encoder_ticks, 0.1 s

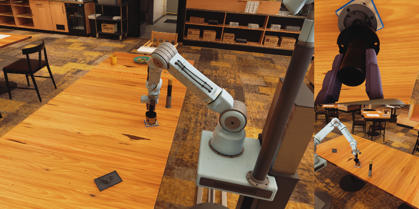R joints 6 53 -37 106 -125 -34 20, 494 -298 130, 2 -17 -98, -99 -14 1, 29. Torso joints 584. Base. Camera 219 942 881, 17 -85 -49, -97 -22 4
2115,2651,1622,3255,631,1658,2273,29,584,0,0,2048

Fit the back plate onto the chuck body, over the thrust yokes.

2142,2628,1662,3270,621,1693,2152,0,584,0,0,2048
